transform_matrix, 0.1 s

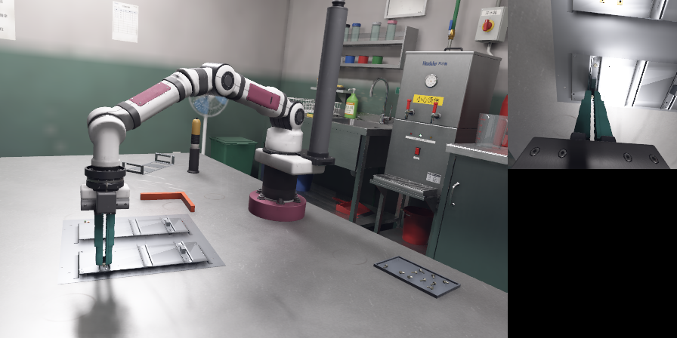R 537 165 27, 2 4 -100, -98 18 -1, 4. Camera 711 862 376, -57 -79 -22, -82 56 10
matrix: -0.176 -0.984 0.016 0.537 -0.983 0.177 0.042 0.165 -0.044 -0.009 -0.999 0.027; gripper: 0.004

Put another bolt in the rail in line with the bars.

matrix: -0.328 -0.944 0.016 0.537 -0.943 0.329 0.044 0.165 -0.047 0.000 -0.999 0.026; gripper: 0.000
